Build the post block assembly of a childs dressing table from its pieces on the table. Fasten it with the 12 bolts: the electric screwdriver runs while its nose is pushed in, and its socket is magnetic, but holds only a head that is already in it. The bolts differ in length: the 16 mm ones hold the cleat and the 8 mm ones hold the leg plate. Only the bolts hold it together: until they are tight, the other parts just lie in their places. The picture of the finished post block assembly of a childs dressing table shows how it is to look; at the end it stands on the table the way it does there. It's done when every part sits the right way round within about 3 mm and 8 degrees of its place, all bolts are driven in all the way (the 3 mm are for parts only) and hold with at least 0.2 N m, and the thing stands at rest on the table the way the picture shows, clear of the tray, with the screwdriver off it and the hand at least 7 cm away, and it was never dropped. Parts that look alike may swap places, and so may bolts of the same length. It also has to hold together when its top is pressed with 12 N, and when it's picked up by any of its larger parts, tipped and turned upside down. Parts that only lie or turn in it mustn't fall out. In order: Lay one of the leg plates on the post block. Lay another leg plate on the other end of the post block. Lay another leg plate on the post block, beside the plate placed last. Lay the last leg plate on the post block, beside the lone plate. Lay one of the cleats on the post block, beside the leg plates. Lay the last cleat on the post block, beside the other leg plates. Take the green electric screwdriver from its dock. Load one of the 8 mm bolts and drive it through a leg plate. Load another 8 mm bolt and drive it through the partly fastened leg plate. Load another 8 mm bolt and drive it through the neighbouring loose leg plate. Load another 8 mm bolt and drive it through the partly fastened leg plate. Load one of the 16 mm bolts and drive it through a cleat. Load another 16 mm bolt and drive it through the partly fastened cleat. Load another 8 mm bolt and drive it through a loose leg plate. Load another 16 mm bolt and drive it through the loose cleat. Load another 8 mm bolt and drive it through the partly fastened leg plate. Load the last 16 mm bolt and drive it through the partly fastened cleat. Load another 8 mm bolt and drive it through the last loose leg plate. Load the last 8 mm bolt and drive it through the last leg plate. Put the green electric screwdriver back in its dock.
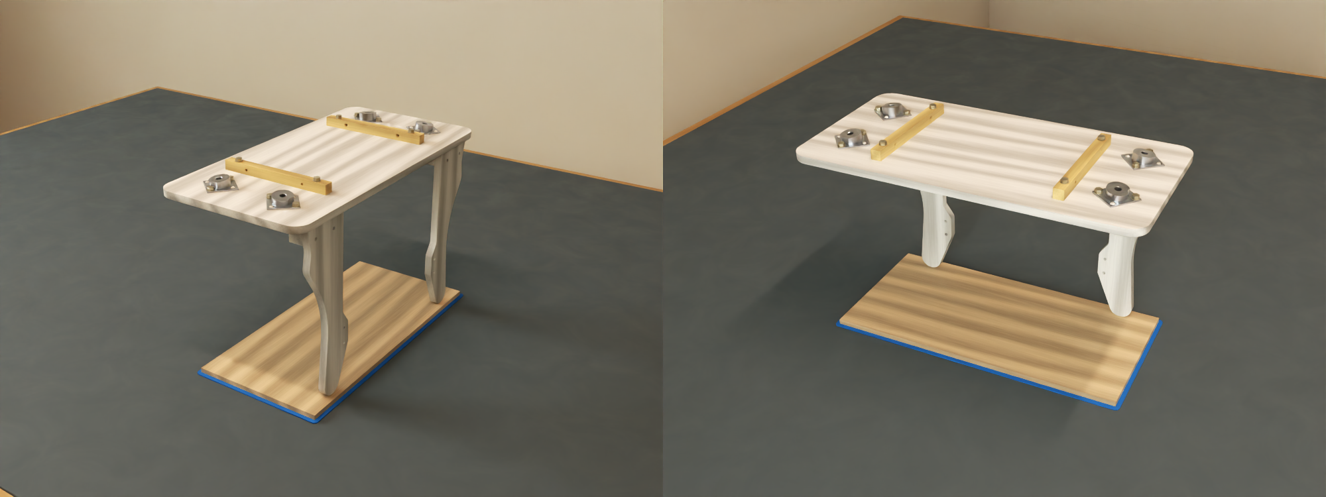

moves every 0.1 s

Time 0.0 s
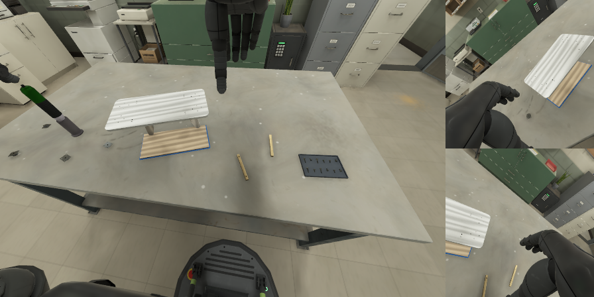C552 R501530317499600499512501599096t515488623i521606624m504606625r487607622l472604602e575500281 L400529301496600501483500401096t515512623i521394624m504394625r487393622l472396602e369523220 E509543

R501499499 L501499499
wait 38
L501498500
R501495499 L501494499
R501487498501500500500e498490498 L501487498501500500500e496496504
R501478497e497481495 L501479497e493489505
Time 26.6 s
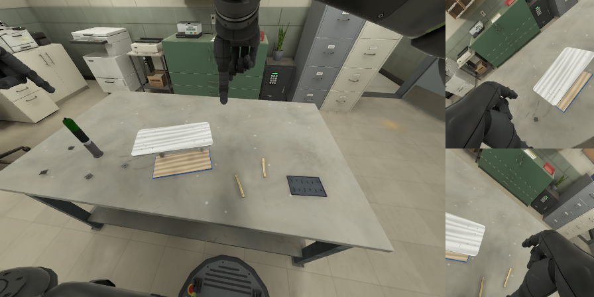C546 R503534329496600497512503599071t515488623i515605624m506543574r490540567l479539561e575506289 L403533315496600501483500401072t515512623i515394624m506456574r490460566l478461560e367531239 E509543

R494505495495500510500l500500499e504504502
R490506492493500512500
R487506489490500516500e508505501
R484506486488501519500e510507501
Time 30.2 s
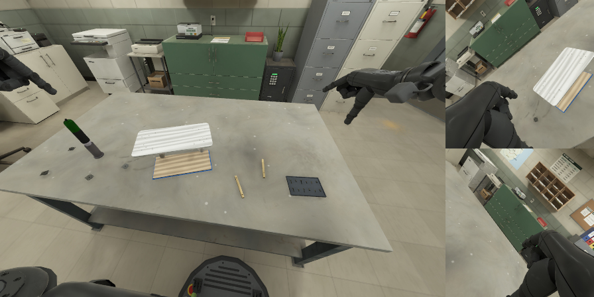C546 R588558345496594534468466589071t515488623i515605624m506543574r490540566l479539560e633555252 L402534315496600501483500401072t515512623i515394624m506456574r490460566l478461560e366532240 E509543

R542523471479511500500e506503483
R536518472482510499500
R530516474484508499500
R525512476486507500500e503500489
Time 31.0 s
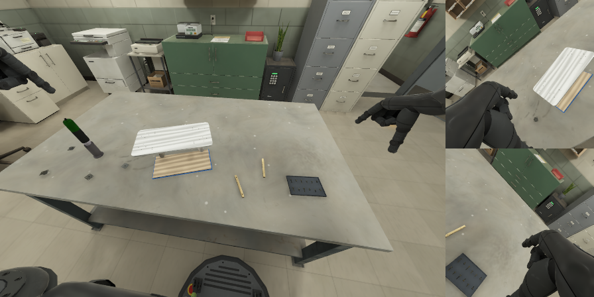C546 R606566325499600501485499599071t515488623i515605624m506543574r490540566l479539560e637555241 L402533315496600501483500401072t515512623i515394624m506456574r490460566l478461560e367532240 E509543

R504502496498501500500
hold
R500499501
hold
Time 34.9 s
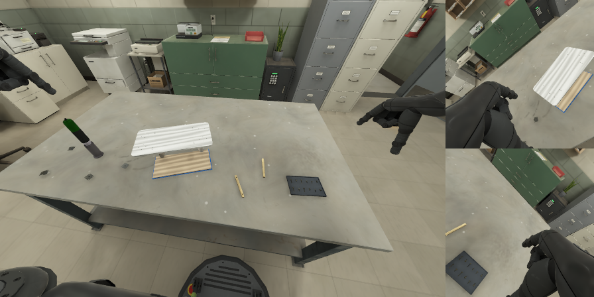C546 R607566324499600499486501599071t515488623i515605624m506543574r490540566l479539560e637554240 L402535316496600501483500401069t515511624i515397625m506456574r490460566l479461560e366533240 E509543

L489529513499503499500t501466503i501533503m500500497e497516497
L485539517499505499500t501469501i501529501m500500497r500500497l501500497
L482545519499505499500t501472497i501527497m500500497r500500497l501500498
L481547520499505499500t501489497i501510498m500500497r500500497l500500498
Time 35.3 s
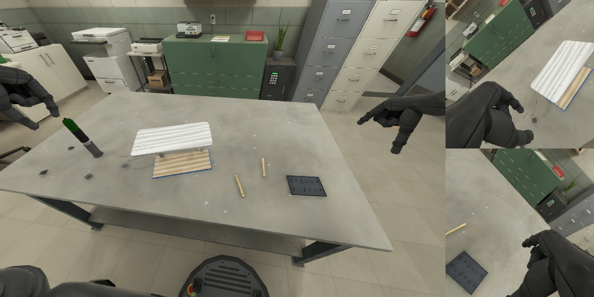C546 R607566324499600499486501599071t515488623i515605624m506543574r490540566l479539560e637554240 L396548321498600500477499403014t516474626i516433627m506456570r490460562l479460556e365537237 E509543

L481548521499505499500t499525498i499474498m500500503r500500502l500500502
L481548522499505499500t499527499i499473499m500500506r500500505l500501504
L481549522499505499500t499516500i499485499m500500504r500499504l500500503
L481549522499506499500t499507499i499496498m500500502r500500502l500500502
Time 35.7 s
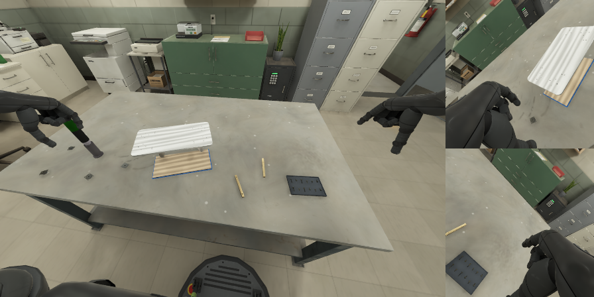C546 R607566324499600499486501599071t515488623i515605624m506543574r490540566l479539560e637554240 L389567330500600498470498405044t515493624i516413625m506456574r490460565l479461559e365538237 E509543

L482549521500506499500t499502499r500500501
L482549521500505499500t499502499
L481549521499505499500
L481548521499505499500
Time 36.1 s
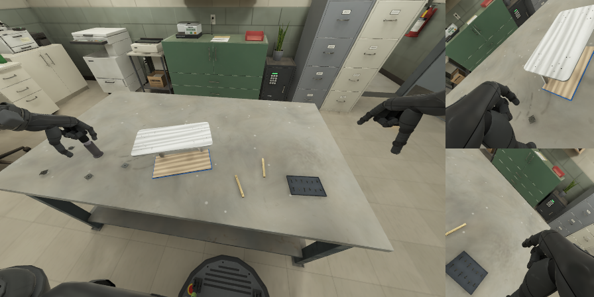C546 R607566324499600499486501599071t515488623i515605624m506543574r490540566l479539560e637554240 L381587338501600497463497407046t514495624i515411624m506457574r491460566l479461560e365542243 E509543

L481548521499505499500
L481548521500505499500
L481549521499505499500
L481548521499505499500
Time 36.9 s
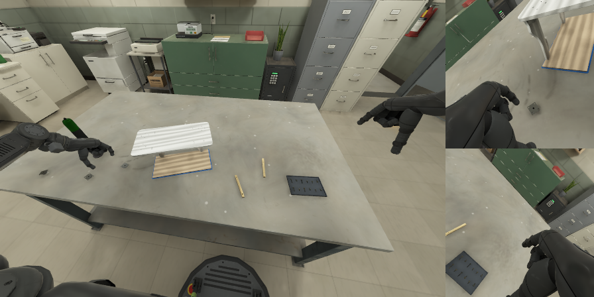C546 R607566324499600499486501599071t515488623i515605624m506543574r490540566l479539560e637554240 L367626354505600493450497414046t514495624i515411624m506457574r491460566l479461560e370561267 E509543

L493537508
L497531504
L499522501
L500512500500500500500
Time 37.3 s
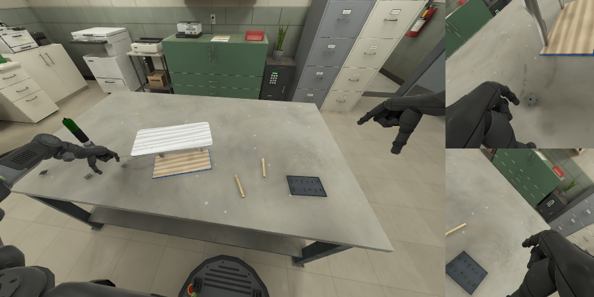C546 R607566324499600499486501599071t515488623i515605624m506543574r490540566l479539560e637554240 L364639356505600493448497415046t514495624i515411624m506457574r491460566l479461560e374569274 E509543

L500504500
hold
hold
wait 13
L501499499
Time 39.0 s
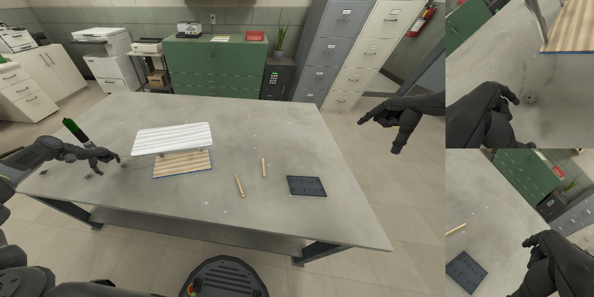C546 R607566324499600499486501599071t515488623i515605624m506543574r490540566l479539560e637554240 L364641356505600493448497415046t514495624i515411624m506457574r491460566l479461560e375569275 E509543

L501501499
L500503498500501500500
L500505498
L501505499
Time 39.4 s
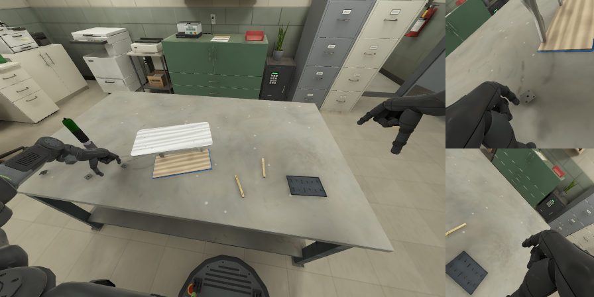C546 R607566324499600499486501599071t515488623i515605624m506543574r490540566l479539560e637554240 L364642356505600493447497415046t514496624i515411624m506457574r491460566l479461560e375570275 E509543

L501505500
L501504500
L500503499e501498502
L500502499
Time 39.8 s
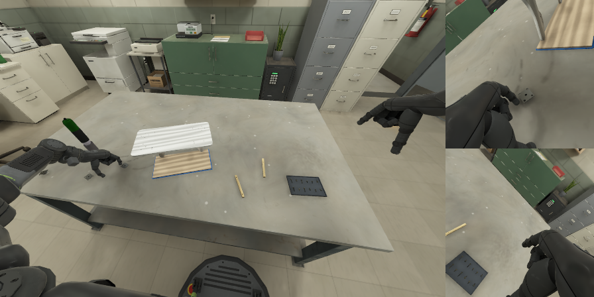C546 R607566324499600499486501599071t515488623i515605624m506543574r490540566l479539560e637554240 L364644356505600493447497415046t514495624i515411624m506457574r491460566l479461560e376571276 E509543

L500500500
L501501500
L501501500
hold
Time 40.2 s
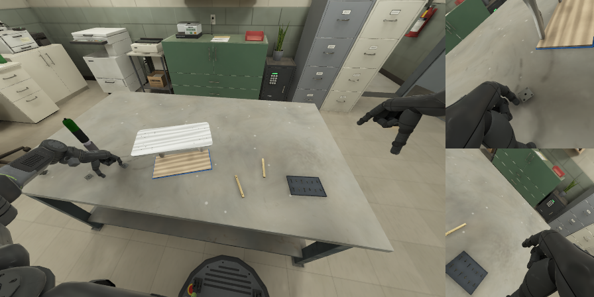C546 R607566324499600499486501599071t515488623i515605624m506543574r490540566l479539560e637554240 L364645356505600493447497415046t514495624i515411624m506457574r491460566l479461560e376571276 E509543

L501500499
L500500499
L500501499
L500501500
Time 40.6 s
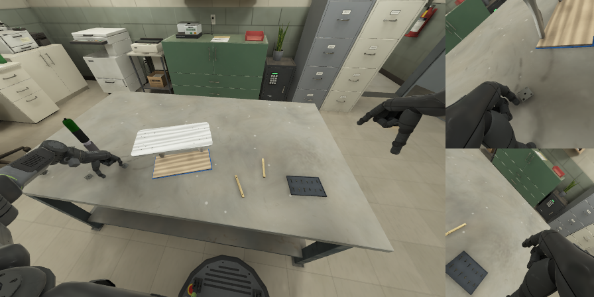C546 R607566324499600499486501599071t515488623i515605624m506543574r490540566l479539560e637554240 L364646356505600493447497415046t514495624i515411624m506457574r491460566l479461560e376571276 E509543

L501502500
L500499500i500499500
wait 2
L501499499t501500500
hold
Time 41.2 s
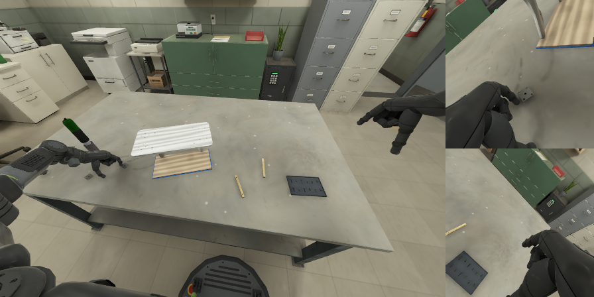C546 R607566324499600499486501599071t515488623i515605624m506543574r490540566l479539560e637554240 L364646356505600493447497415047t514496624i515411624m506457574r491460566l479461560e376571277 E509543

hold
hold
L502499499
L506500498
L508500497
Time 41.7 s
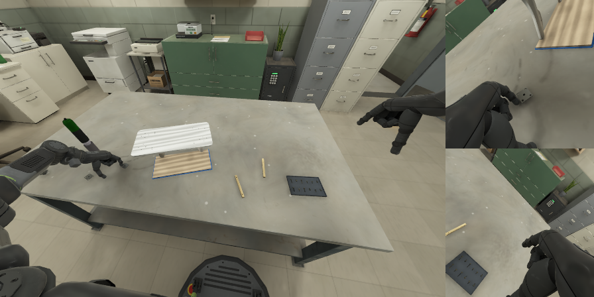C546 R607566324499600499486501599071t515488623i515605624m506543574r490540566l479539560e637554240 L365646355505600493447497415047t515496624i514411624m506457574r491460566l479461560e376571276 E509543

L509500496i501500501
L509498496
L508496497
L507495498
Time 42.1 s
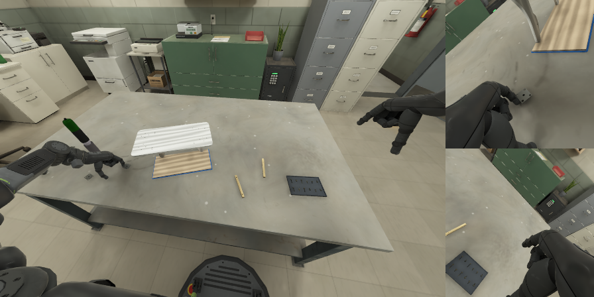C546 R607566324499600499486501599071t515488623i515605624m506543574r490540566l479539560e637554240 L369645354505600493447497415047t515496624i515411625m506457574r491460566l479461560e374569273 E509543

L506494498
L506493497
L506493497i500500499
L506494498
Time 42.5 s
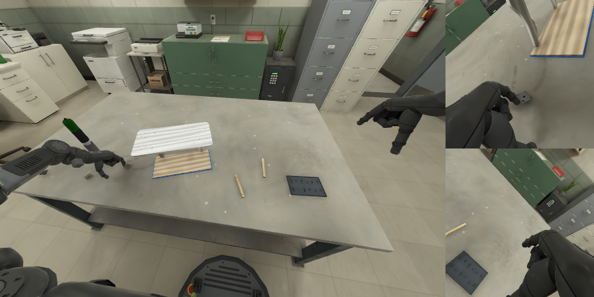C546 R607566324499600499486501599071t515488623i515605624m506543574r490540566l479539560e637554240 L371643353505600493447497415047t515496624i515411624m506457574r491460566l479461560e372567271 E509543

L506494498
L506494498
L507495497
L507496497
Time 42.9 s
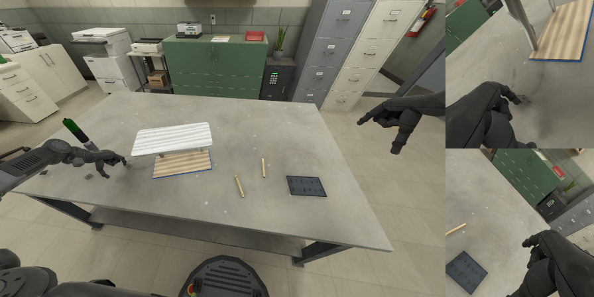C546 R607566324499600499486501599071t515488623i515605624m506543574r490540566l479539560e637554240 L373641353505600493447497415047t515496624i515411624m506457574r491460566l479461560e371566269 E509543

L507496497
L508497497
L509498497
L509500496
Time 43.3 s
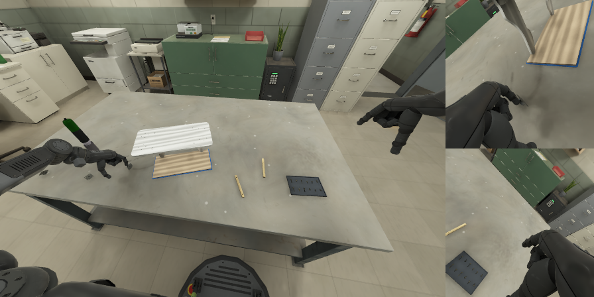C546 R607566324499600499486501599071t515488623i515605624m506543574r490540566l479539560e637554240 L376640352505600493447497415047t515496624i515411624m506457574r491460566l479461560e370564267 E509543

L510502496i500500501
L510503496
L510503496
L507502496t500497496i500505493
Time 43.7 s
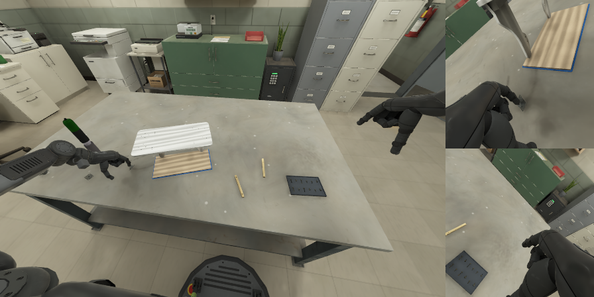C546 R607566324499600499486501599071t515488623i515605624m506543574r490540566l479539560e637554240 L380641350505600493447497415047t515495623i515411624m506457574r491460566l479461560e369563266 E508543

L503498498t500496493
L501493500500502501500t500491485i500507488
L501490501501504501500t500495491i500503492
L503492503503508502500t501493491i501507492
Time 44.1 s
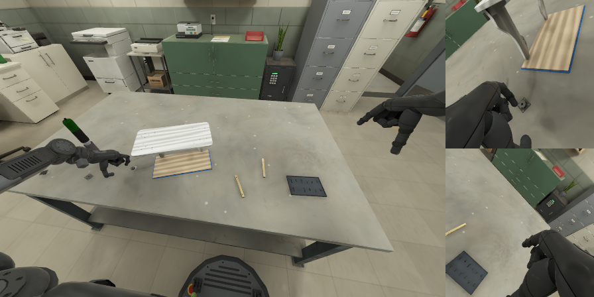C546 R607566324499600499486501599071t515488623i515605624m506543574r490540566l479539560e637554240 L380639350504600494444497417033t516487610i515420611m506457574r491460566l479461560e369562265 E509543

L505496506505512503500i501504496
L506499509506516503500t501491497i501508498
L506500509506518503500t500496499i500502498
L506503509505519503500t500493498i501507497m500500498r500499498l500500498
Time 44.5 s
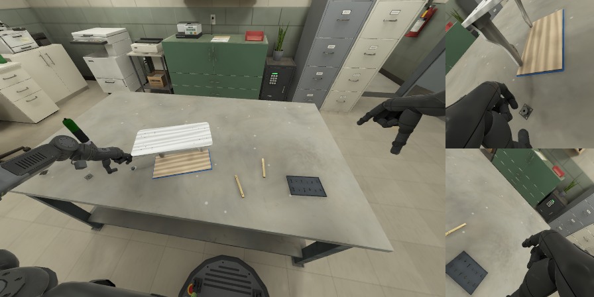C546 R607566324499600499486501599071t515488623i515605624m506543574r490540566l479539560e637554240 L382639354499600501428500431022t517479607i517427607m506457574r491460566l479461560e371565268 E509543

L506506510504519502500t501487496i502512495m500500497r500500497l500500497
L506508511502519501500i502512496m500500497l501500497
L506510511501519501500t502484495i503514495m500500497r500500497l501499497
L506509509500517501500t502487496i502511497m500500497r500500497
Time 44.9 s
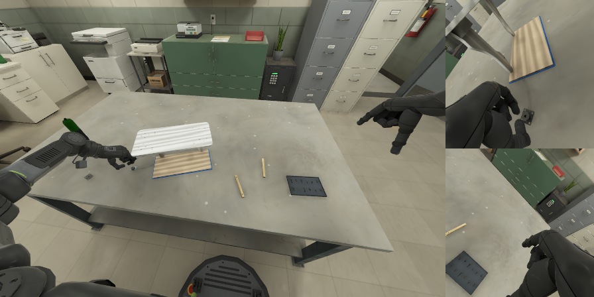C546 R607566324499600499486501599071t515488623i515605624m506543574r490540566l479539560e637554240 L384642359499600504412501452000t518462602i520443601m506456570r491460562l479460556e376571277 E509543

L505508507500513500500i501508499m500500497r499500497l500500498
L503504504500508500500t499513505i498489506m500500505r499500505l500501504
Li497488506r499499504l500501505
Lt499512504r500499504
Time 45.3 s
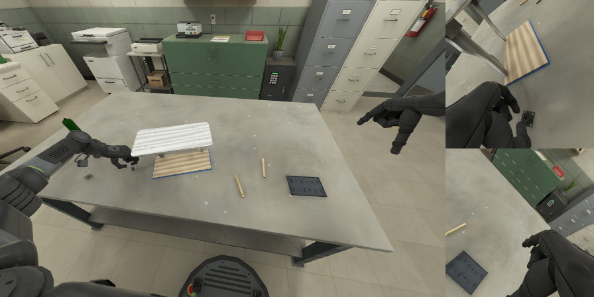C546 R607566324499600499486501599071t515488623i515605624m506543574r490540566l479539560e637554240 L385644360499600504408501461009t518470605i518436607m506457574r490460565l479461559e381574283 E509543

hold
Lr500500501
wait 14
L500500500
L501502500500498500500
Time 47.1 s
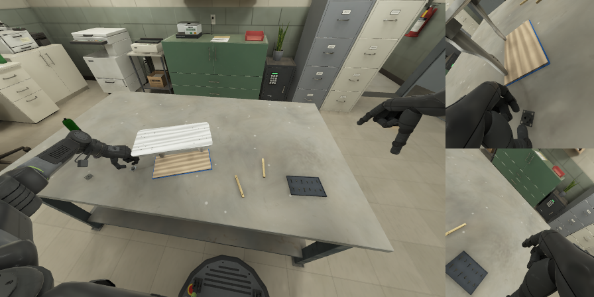C546 R607566324499600499486501599071t515488623i515605624m506543574r490540566l479539560e637554240 L385644360499600504408501461012t518473606i517434608m506457574r490460566l479461560e381574283 E509543

L503505500500496500500
L504508500500494500500e498499498
L504510501500494500500
L503509501500495500500
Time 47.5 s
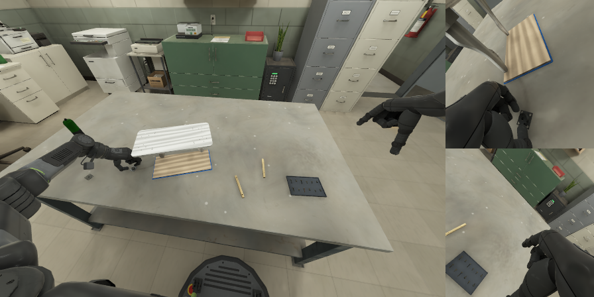C546 R607567324499600499486501599071t515488623i515605624m506543574r490540566l479539560e637554240 L386648361499600504411501455012t518473606i517434608m506456574r490460566l479461560e380575282 E509543

L502507500
L501504500
L500502500
hold
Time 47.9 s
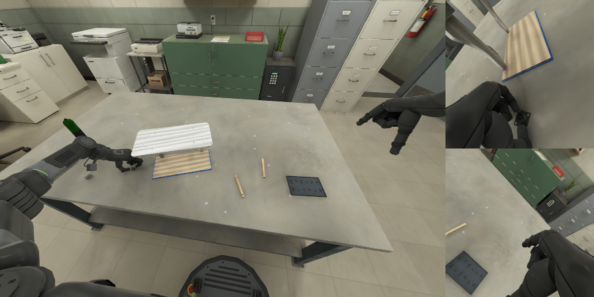C546 R607567324499600499486501599071t515488623i515605624m506543574r490540566l479539560e637554240 L386650361499600504412501453012t518473606i517434608m506456574r490460566l479461560e381576282 E509543

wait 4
Lt500499500i500501500
Lt500495500i501505500
hold
Li501505500
Lt500498500i500505500
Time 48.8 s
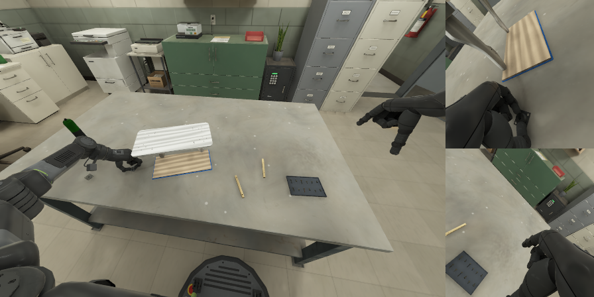C546 R607567324499600499486501599071t515488623i515605624m506543574r490540566l479539560e637554240 L386650361499600504412501453005t518468606i518439608m506457574r490460566l479461560e381576282 E509543

Lt500502500i499500500
Lt500500499i500502499m500500499r500500499l500500499
Lt500497498i501504497m500500497r500500497l500500497
Lt500495498i501506497l501500497
Lm500500497r500500497
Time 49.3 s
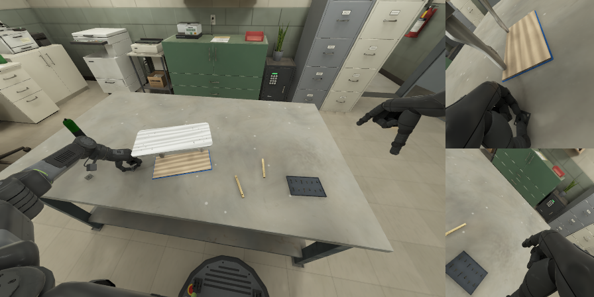C546 R607567324499600499486501599071t515488623i515605624m506543574r490540566l479539560e637554240 L386650361499600504412501453005t518468606i518440607m507456572r490460563l479461557e381576282 E509543

Li501506498m500500497r500500497l501499497
Lm500500497
Lm500500497r500500497l500500498
Lm500500497r500499497l500500498
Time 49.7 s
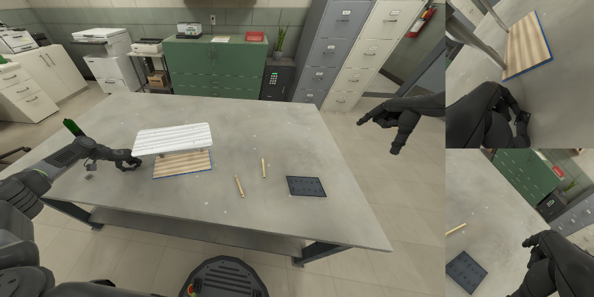C546 R607567324499600499486501599071t515488623i515605624m506543574r490540566l479539560e637554240 L386650361499600504412501453005t518468606i518440608m507456568r490460560l479460554e381576282 E509543

Lm500500497l500500498
Lm500500497r500499498l500499498
Lm500500497r500499498
Lm500499498l500499499
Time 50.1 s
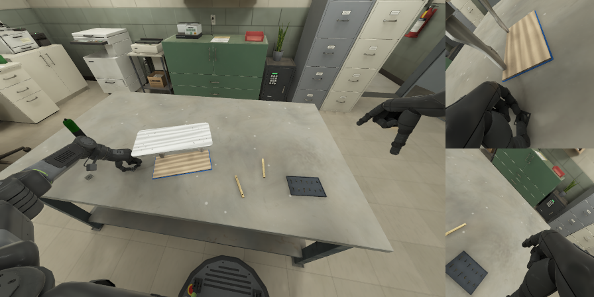C546 R607567324499600499486501599071t515488623i515605624m506543574r490540566l479539560e637554240 L386650361499600504412501453005t518468606i518440608m507456564r490459557l478460552e381576282 E509543

Lr500499499l500499499
Lm500499499l500499499
Lr499499499
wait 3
L501499499
L501495499
